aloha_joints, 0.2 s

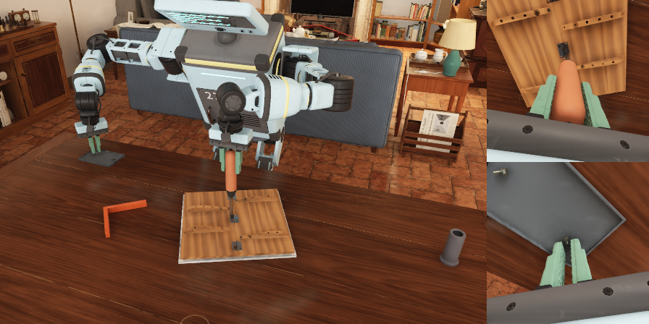R joints 81 95 -75 121 -101 71 -22, 329 -485 18, -4 -4 -100, 77 -63 0, 10. L joints 129 35 -92 93 -83 93 57, 548 178 192, 0 0 -100, 0 -100 0, 32. Torso joints 366. Base. Camera 1484 552 784, -82 -29 -50, -34 94 1
[2.253, 0.617, -1.610, 1.615, -1.441, 1.615, 1.001, 0.29, 1.419, 1.667, -1.308, 2.120, -1.760, 1.247, -0.380, 0.09, 0.366, 0.000, 0.000, 0.000]

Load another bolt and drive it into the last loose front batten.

[2.244, 0.622, -1.614, 1.619, -1.446, 1.606, 0.999, 0.00, 1.415, 1.665, -1.310, 2.119, -1.763, 1.242, -0.379, 0.09, 0.366, 0.000, 0.000, 0.000]
